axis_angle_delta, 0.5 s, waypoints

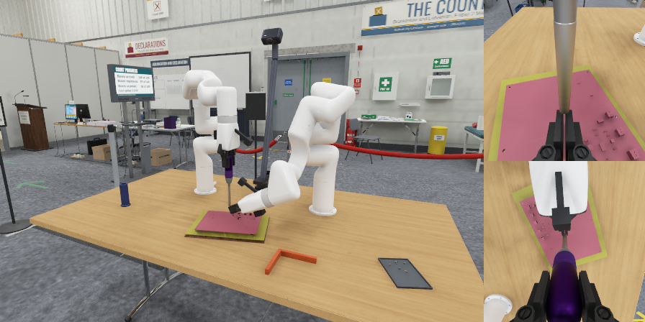R 398 18 288, -1 0 -100, 100 -7 -1, 31. L 398 44 89, 0 -90 -43, -100 -1 0, 2. Camera 1371 569 547, -87 -44 -23, -45 89 -1

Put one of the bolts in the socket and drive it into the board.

right position: 0.1 0.0 0.1; rotation: 0.63 -0.78 0.03 0.3; gripper: 0.0
left position: 0.0 0.0 0.0; rotation: -0.24 0.85 0.47 0.4; gripper: 1.7
